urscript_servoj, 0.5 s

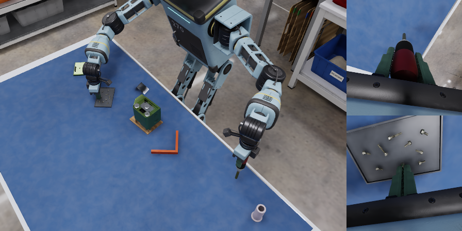R joints 85 17 -82 56 -110 77 -102, 592 -159 15, 0 0 -100, 63 77 -1, 2. L joints 105 79 -73 58 -97 99 -102, 411 712 273, 0 0 -100, -99 -17 0, 37. Torso joints 457. Base. Camera 1018 1024 1329, -40 -48 -78, -78 63 1
servoj([1.4883, 0.3036, -1.4261, 0.9753, -1.9252, 1.3510, -1.7740]) # right
rq_move(251) # right
servoj([1.8333, 1.3774, -1.2793, 1.0128, -1.6911, 1.7342, -1.7737]) # left
rq_move(168) # left
set_torso([0.457])
set_base([0.000, 0.000, 0.0000])

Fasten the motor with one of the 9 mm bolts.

servoj([1.4971, 0.3166, -1.4179, 0.9996, -1.9143, 1.3665, -1.7648]) # right
rq_move(254) # right
servoj([1.8261, 1.3973, -1.2723, 1.0989, -1.6761, 1.7440, -1.6693]) # left
rq_move(191) # left
